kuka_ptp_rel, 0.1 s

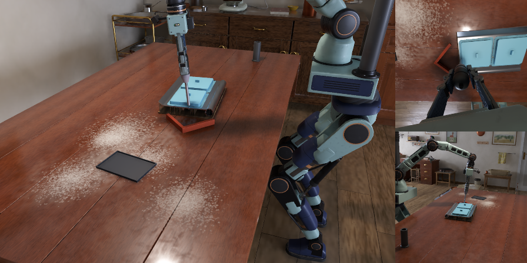R joints -25 44 11 67 -5 76 17, 524 307 192, -11 -2 -99, 30 -95 -2, 36. Torso joints 307. Base. Camera 98 1337 554, 30 -82 -49, -94 -34 0

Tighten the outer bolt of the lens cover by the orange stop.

PTP_REL {A1 0.01, A2 -0.02, A3 0.00, A4 -0.05, A5 0.00, A6 0.07, A7 -0.01}
GRIP(26.3)
